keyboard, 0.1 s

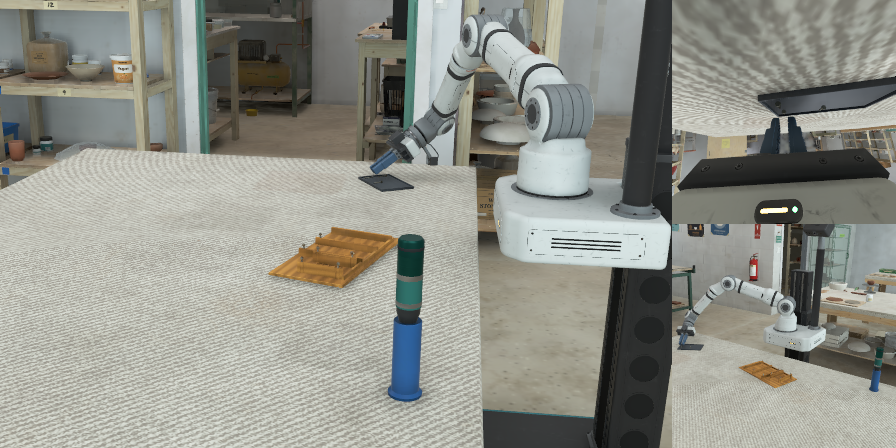R 118 545 2278, -78 58 -24, 30 0 -96, 11. Base. Camera 1335, 0 30 95, 100 -1 0

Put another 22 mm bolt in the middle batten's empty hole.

> f1 s1
